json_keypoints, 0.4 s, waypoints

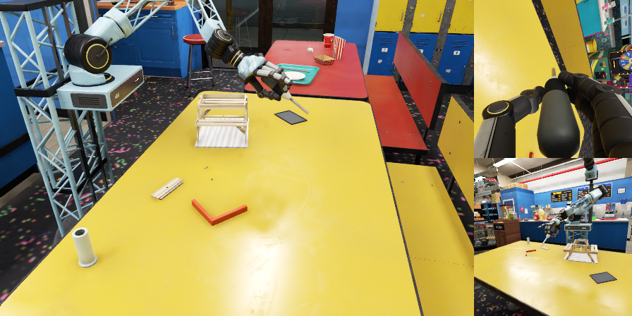R 796 -42 281, 81 -17 -56, 43 -47 77, 25, tips 0 -22 175, 30 17 178, 0 26 177, -30 94 176. Base. Camera 826 -1326 729, -12 86 -49, 99 14 -1
{"arm": {"points": [699.2, -21.5, 347.9, 786.5, -31.7, 263.1, 806.1, -53.0, 297.9], "thumb": [0.0, -22.4, 175.3], "index": [30.3, 16.7, 178.1], "middle": [0.0, 26.1, 177.5], "ring": [-30.3, 94.5, 176.1]}, "base": [0.0, 0.0, 0.000]}

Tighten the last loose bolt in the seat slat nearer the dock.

{"arm": {"points": [664.3, -50.7, 344.6, 736.8, -81.0, 252.6, 749.3, -99.3, 273.6], "thumb": [0.0, 1.9, 164.2], "index": [30.3, -4.5, 168.3], "middle": [0.0, 5.6, 170.5], "ring": [-30.3, 94.9, 175.8]}, "base": [0.0, 0.1, 0.000]}
